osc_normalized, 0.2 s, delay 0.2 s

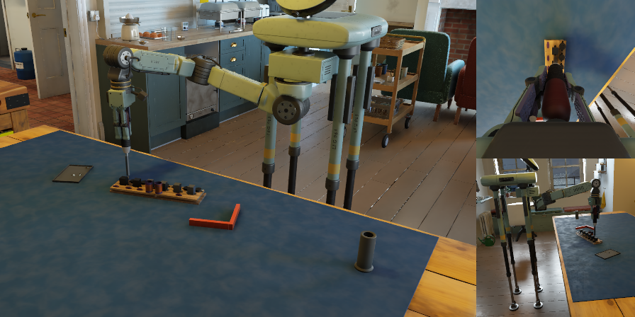R 645 -397 210, -2 1 -100, -95 -32 1, 30. Base. Camera 1696 678 707, -79 -48 -37, -53 85 2

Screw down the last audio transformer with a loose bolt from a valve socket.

[0.000, 0.000, 0.000, 0.000, 0.000, 0.000, 0.99, 0.000, 0.000, 0.000]
